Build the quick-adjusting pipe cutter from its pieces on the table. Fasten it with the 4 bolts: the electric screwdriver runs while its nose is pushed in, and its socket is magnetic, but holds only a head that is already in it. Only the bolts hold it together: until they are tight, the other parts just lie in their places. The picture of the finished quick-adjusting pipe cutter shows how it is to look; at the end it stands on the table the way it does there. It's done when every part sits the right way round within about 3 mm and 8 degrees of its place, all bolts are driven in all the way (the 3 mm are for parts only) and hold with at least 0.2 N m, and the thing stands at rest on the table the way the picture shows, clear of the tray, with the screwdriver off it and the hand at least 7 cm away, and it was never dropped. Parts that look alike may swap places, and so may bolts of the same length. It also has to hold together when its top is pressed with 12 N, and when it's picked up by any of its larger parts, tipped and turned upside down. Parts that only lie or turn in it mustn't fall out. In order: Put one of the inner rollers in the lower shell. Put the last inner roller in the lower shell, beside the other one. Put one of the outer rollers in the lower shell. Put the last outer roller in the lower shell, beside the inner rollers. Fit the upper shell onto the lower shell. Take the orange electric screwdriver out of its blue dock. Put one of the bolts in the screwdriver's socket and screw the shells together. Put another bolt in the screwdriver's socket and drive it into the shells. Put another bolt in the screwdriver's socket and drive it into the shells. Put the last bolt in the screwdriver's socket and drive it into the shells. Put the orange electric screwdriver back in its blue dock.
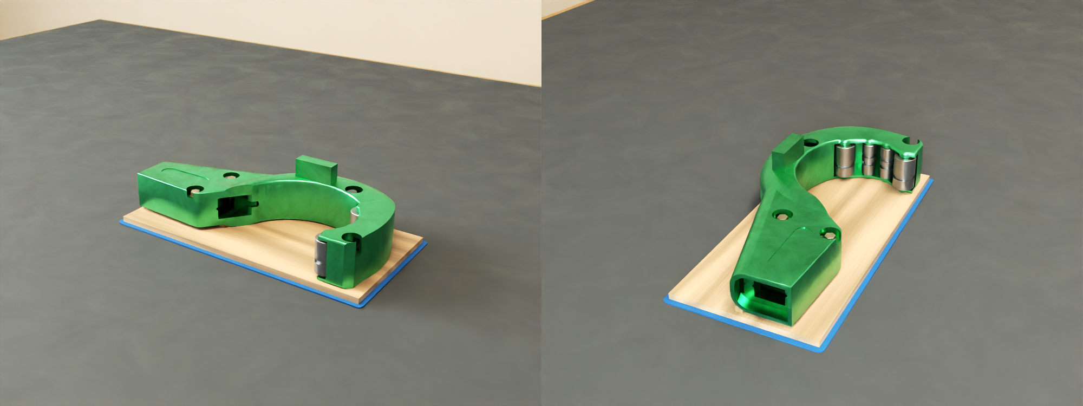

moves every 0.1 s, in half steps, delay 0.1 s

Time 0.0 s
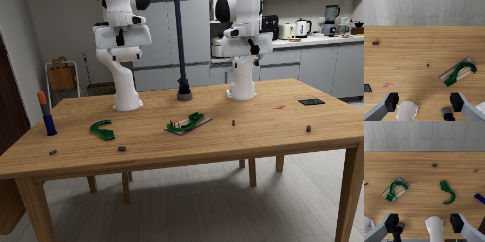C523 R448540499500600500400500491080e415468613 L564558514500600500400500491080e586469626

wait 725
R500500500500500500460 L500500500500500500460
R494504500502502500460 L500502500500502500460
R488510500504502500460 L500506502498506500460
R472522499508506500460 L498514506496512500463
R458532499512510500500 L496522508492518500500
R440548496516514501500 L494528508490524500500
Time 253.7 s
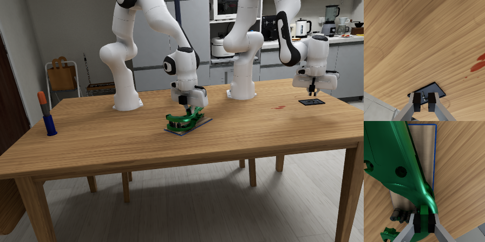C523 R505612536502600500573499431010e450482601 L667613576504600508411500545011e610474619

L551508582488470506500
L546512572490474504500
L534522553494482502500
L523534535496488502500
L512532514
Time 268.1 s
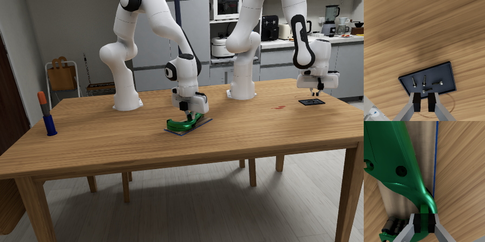C523 R505619536501600500572499431010e454486599 L678621593500600500403500525011e620477619

R498508502
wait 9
R500506502
R500504502
R500502502
R500500502
R500500500
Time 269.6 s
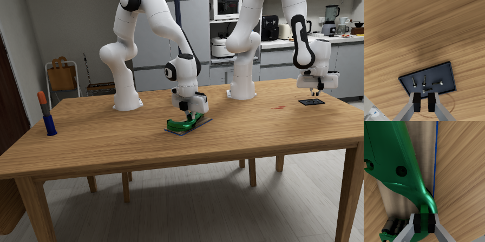C523 R505619536502600500573498431010e454486599 L678621593500600500403500525011e620477619

R500502500
hold
R502504500
R500506502
R498506502
R498508500
hold
R498508498
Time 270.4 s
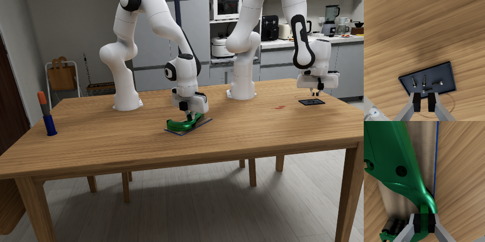C523 R505620536502600500573499431010e454486599 L678621593500600500403500525011e620477619

R500510500
hold
hold
R500500500500500500500
hold
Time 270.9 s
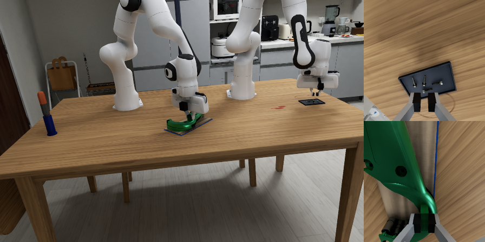C523 R505620536501600500573499431010e454486598 L678621593500600500403500525011e620477619

hold
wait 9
R500498500
R500496500
hold
R500496498
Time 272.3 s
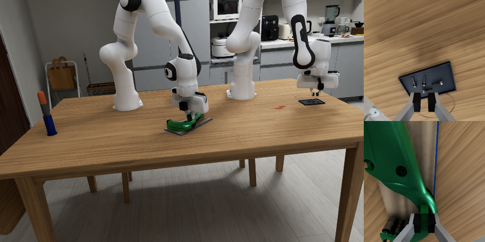C523 R505619536502600500573499431010e454486599 L678621593500600500403500525011e620477619

R500500498
hold
R500504502
hold
R498504500
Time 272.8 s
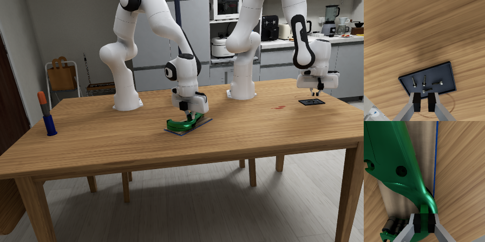C523 R505619536501600500572499431010e454486599 L678621593500600500403500525011e620477619

R496504498
R498504498
hold
R500506498
hold
R500506500
hold
R498506500
hold
R498508500
hold
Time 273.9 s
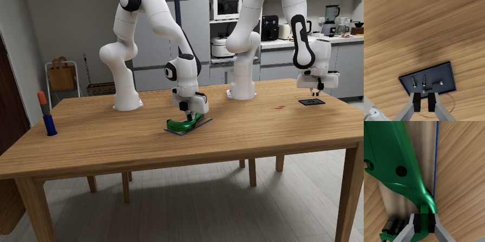C523 R505620536501600501572500431010e454486598 L678621593500600500403500525011e620477619

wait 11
R498504500
R498502500
R498500500
hold
R500502498
R500504498
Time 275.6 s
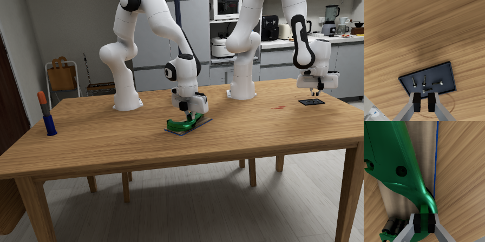C523 R505620536502600501572499431010e454486598 L678621593500600500403500525011e620477619

R498504500
R498506500
R498506498
R498506496
hold
R500506496
R500508498
hold
hold
R498508498
R498510498
hold
R500500500500500500500
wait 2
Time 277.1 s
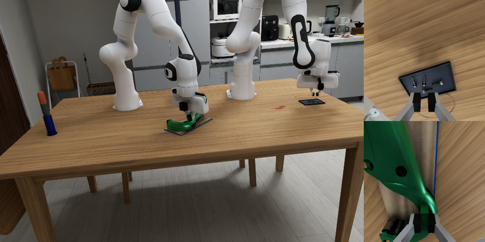C523 R505620536501600501572500431010e454486598 L678621593500600500403500525011e620477619

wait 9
R500496500
hold
R502496498
hold
R500500498
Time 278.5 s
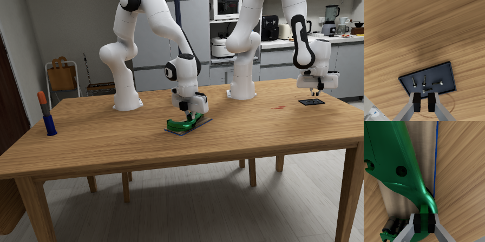C523 R505619536501600501572500431010e454486598 L678621593500600500403500525011e620477619

R498502500
R498504500
hold
R498504498
R498504496
R500506496
R498506498
R498506500
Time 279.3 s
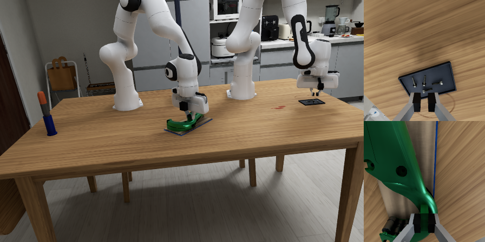C523 R505620536500600501572501431010e454486598 L678621593500600500403500525011e620477619

R496506500
hold
R494508500
R494508498
hold
R496508500
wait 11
R498506500
R498504500
R498502500
hold
R498504498
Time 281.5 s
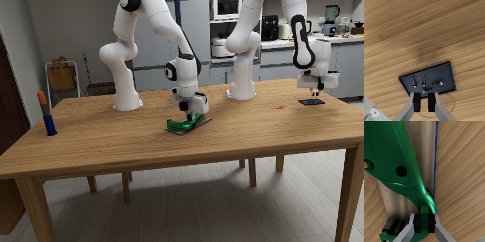C523 R505620536501600501572500431010e454486598 L678621593500600500403500525011e620477619

R498506498
R496508500
hold
R498508498
R500510498
R500510500
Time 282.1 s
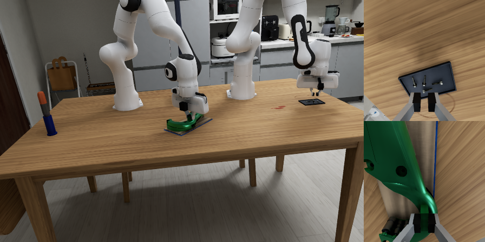C523 R505620536501600502572501431010e454486598 L678621593500600500403500525011e620477619

R500510502
hold
R498510502
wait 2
R498512500
R500512500
R500514502
hold
R500500500500500500500
hold
